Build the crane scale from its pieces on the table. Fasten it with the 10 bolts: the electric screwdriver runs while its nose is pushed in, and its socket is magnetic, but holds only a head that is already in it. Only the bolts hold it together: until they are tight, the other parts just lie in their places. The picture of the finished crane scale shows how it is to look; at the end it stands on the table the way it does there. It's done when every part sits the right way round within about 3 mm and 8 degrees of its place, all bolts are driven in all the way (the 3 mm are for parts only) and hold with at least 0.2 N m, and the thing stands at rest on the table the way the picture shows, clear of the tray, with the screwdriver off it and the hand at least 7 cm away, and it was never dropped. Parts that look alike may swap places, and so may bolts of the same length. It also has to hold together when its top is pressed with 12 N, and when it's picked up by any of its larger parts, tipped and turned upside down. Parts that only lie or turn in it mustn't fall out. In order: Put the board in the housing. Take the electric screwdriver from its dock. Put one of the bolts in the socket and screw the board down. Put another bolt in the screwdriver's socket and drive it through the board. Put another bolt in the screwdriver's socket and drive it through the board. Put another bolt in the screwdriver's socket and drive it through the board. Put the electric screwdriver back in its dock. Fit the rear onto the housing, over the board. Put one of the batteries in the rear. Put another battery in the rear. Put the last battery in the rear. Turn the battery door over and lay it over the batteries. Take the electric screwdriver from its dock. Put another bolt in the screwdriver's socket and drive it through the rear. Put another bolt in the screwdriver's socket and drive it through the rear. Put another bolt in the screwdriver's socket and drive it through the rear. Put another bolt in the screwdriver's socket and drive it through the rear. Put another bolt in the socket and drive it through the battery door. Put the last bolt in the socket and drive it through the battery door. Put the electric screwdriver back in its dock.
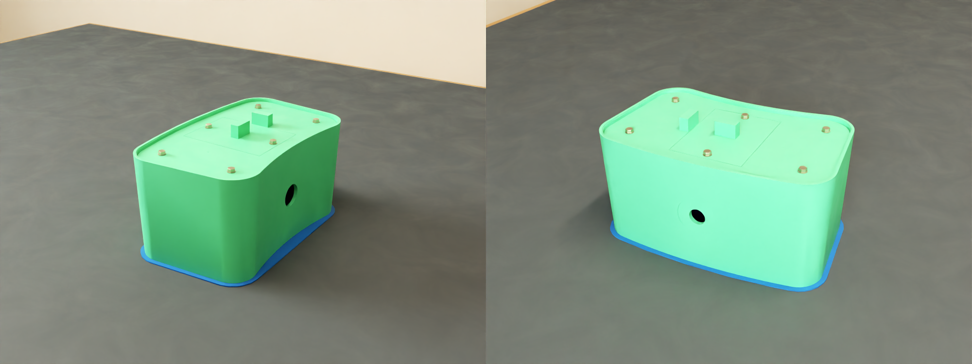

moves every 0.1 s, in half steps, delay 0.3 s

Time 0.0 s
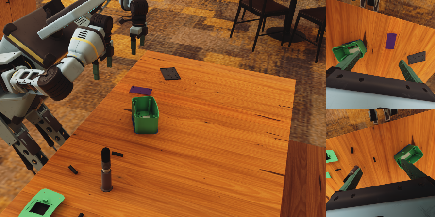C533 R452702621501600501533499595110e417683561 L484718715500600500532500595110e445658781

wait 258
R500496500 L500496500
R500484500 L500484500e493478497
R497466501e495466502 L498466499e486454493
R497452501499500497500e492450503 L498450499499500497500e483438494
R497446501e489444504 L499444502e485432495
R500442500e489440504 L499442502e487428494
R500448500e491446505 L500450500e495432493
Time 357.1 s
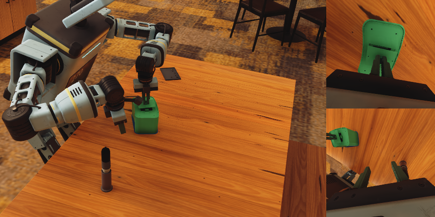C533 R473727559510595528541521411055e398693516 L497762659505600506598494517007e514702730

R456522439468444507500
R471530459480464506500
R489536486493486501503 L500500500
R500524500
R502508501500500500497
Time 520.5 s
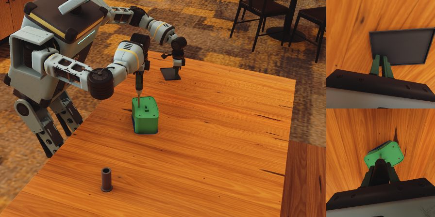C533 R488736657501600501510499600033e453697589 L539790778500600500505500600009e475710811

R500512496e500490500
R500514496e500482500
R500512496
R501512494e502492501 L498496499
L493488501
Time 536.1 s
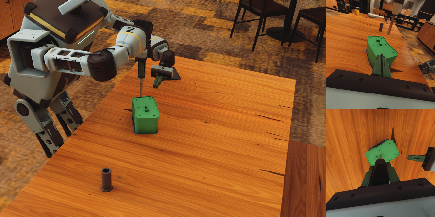C533 R493719661501600499510501599033e456676595 L506757687469525408405500532002e477729798

R514500513 L480498444491500505500
R503500504 L488498461495500502500
L495500482
hold
hold
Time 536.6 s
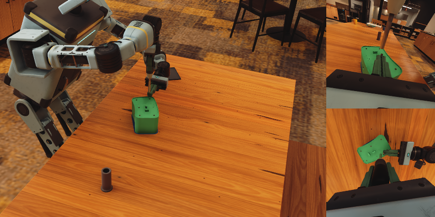C533 R500719669501600499510501600033e459676604 L500757670469515406405500532002e478738787

hold
hold
hold
L500500500
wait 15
L500500500499500502509
L499496497
L499490493
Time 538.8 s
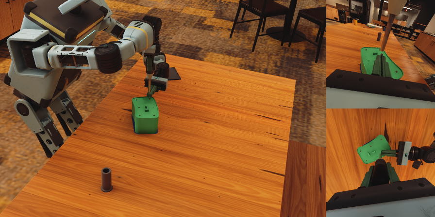C533 R500720669501600499510501600033e459676604 L500757669469514406405500531002e478738787

L500488491
L500488496501500498509
L501488498
L500488500
L500488500497500501500
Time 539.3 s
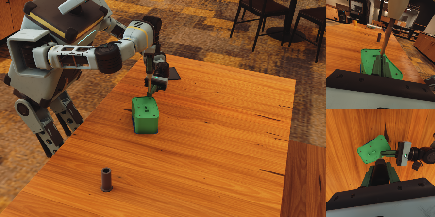C533 R500720669501600499510501600033e459676604 L500755668469514406405500531003e479738786

L500488500
hold
L500490500495500502500
L500492500492500503500e496504498
L498494499489500504500
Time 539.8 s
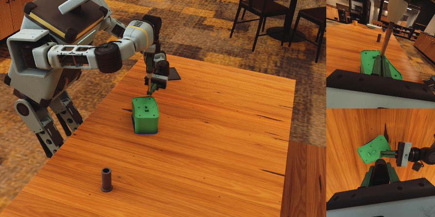C533 R500719669501600499510501600033e459676604 L500753668469515406405500531003e480737787

L501494498488500503500
L499496497489500504500
L499500497492500503500
L500506500
R500506500500500500500 L500506500
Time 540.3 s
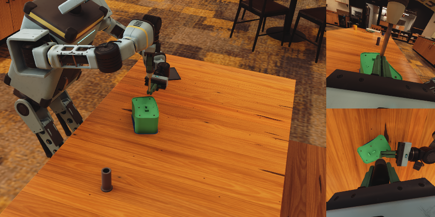C533 R500719669501600499510501600033e459676604 L500753668469506405405500531003e478740785

R500504500 L498504499
hold
hold
hold
hold
hold
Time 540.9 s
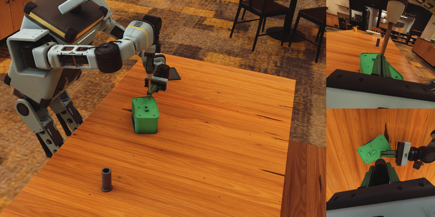C533 R500719669500600499510501600033e459676604 L500754668468504405405500532002e477741785

hold
L500500500500500500514
L500500500500500500507
hold
R500498500
hold
L504502515
L510502534
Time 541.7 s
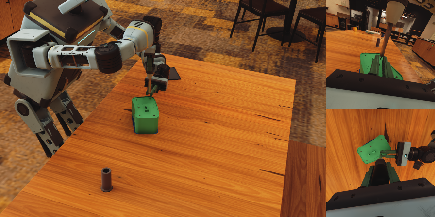C533 R500720669501600499510501600033e459676604 L500754668468504405405500532010e477741785

L519504553504500500500
L524504565510500498500
R506498492 L523508571529500490500
R512498479 L521512572551500482500
R521504466 L523512573564500478500
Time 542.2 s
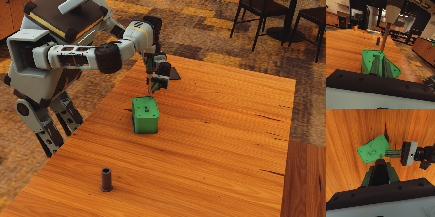C533 R500720669501600499510501600033e459676604 L504755678469508405405499532009e475738791

R528514456502500501500 L522510570569502476500
R525532463 L520506569572502475500
R511550481 L519506571574500476500
R501550498 L522504575574498476500
R499534502 L523498576572500475500e530450483
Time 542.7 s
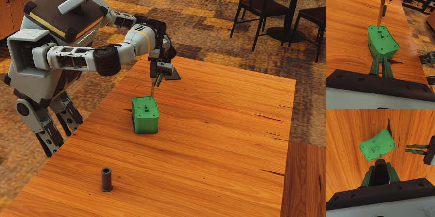C533 R506723660500600500510500600033e458679600 L509757697475564427405500532009e482714802

R499518502 L523494576569500476500
L522492575566500478500
L518492564553500483500
L511494550537500489500
R500498500 L506498529522502495500
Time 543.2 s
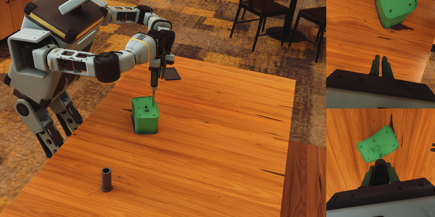C533 R506732660500600499510500600033e459684599 L515756718495598482405501531009e488702799

hold
L499500502
hold
hold
hold
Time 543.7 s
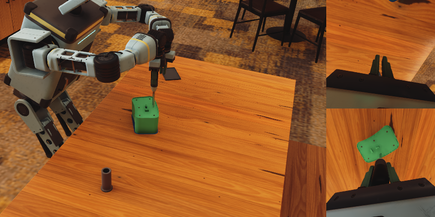C533 R506732660500600500510500600033e459684599 L517756725500600500405500532009e490700797

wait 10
R500500500
R499502502
R499504502
R499504502
R500504500
R500504500
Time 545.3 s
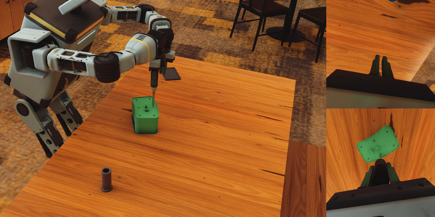C533 R506733660500600499510500600033e459684599 L517756725500600500405500532009e490701797

R500504500
R500506500
R500508500
R500510500
hold
hold
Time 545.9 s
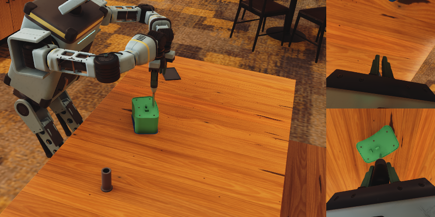C533 R506734660500600499510501600033e459685599 L517756725500600500405500532009e490700797

hold
hold
hold
hold
hold
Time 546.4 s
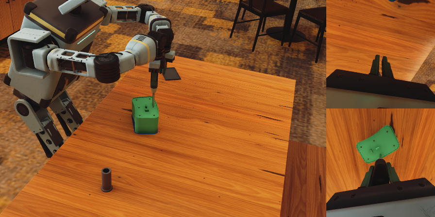C533 R506734660500600499510501600033e459685599 L517756725500600500405500532009e490701797

hold
hold
R501506503
hold
hold
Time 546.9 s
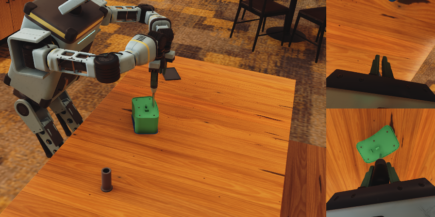C533 R506734660500600499510501600033e459685599 L517756725500600500405500532009e490701797

hold
R499506497
R500500496
hold
hold
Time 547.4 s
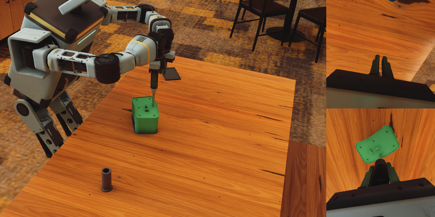C533 R506735660500600500510500600033e459685599 L517756725500600500405500532009e490701798

hold
R498500499498500499500
hold
R501500498
hold
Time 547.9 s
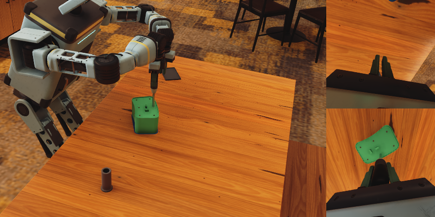C533 R506735660501600500510500600033e458685599 L517756725500600500405500532009e490700798

hold
hold
hold
R500506500
R500508500
R501510498
